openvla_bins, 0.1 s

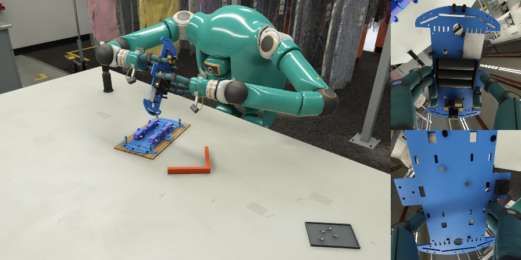R -88 -210 1182, 94 22 -25, 20 21 96, 73, tips 0 -47 145, 12 43 145, -12 42 145. L -93 -157 1171, -93 -19 32, -28 -23 -93, 91, tips 0 55 145, 12 -53 147, -12 -53 147. Base. Camera 651, 0 -88 -48

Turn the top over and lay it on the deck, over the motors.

128 128 128 128 128 128 116 128 128 128 128 128 128 128 128 128 128 128 128 128 128 128 147 128 122 128 128 133 128 128 133 128 128 128 128
